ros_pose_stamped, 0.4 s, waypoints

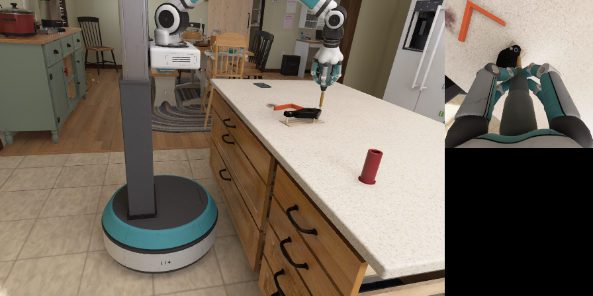R 668 -253 952, 17 19 -97, -4 -98 -20, 23, tips 0 -20 146, 20 -6 145, 12 16 146, -11 16 145, -18 -6 145. Base. Camera -59 -1352 1184, 24 88 -41, 97 -24 6
pose: {position: {x: 0.6683, y: -0.2533, z: 0.9522}, orientation: {x: -0.991, y: 0.030, z: -0.081, w: 0.100}}
gripper: {position: 0.0234}
thumb: {thumb_x: 0.0000, thumb_y: -0.0197, thumb_z: 0.1458}
index: {index_x: 0.0199, index_y: -0.0062, index_z: 0.1453}
middle: {middle_x: 0.0116, middle_y: 0.0163, middle_z: 0.1456}
ring: {ring_x: -0.0110, ring_y: 0.0160, ring_z: 0.1452}
little: {little_x: -0.0182, little_y: -0.0057, little_z: 0.1452}
base: {forward: 0.0000, left: 0.0000, turn_left: 0.000}

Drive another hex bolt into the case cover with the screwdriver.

pose: {position: {x: 0.6688, y: -0.2504, z: 0.9495}, orientation: {x: -0.990, y: 0.030, z: -0.085, w: 0.110}}
gripper: {position: 0.0086}
thumb: {thumb_x: 0.0030, thumb_y: 0.0073, thumb_z: 0.1268}
index: {index_x: -0.0190, index_y: 0.0101, index_z: 0.1083}
middle: {middle_x: -0.0104, middle_y: -0.0197, middle_z: 0.1116}
ring: {ring_x: 0.0130, ring_y: -0.0160, ring_z: 0.1112}
little: {little_x: 0.0147, little_y: 0.0038, little_z: 0.1201}
base: {forward: 0.0000, left: 0.0002, turn_left: 0.000}
